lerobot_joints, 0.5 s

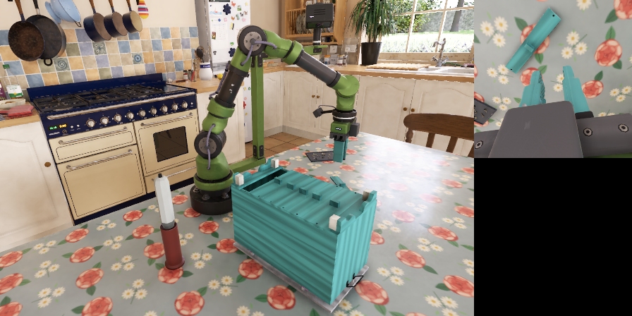R joints -46 20 12 103 -22 67 21, 227 341 136, -2 2 -100, 32 -95 -3, 27. Camera 718 -415 500, -75 53 -39, 59 80 -5
{"j1.pos": -45.5, "j2.pos": 20.4, "j3.pos": 12.1, "j4.pos": 102.5, "j5.pos": -21.6, "j6.pos": 67.4, "j7.pos": 21.2, "grip.pos": 28}

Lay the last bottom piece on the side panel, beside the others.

{"j1.pos": -47.2, "j2.pos": 31.3, "j3.pos": 17.8, "j4.pos": 96.9, "j5.pos": -27.9, "j6.pos": 62.5, "j7.pos": -0.2, "grip.pos": 28}
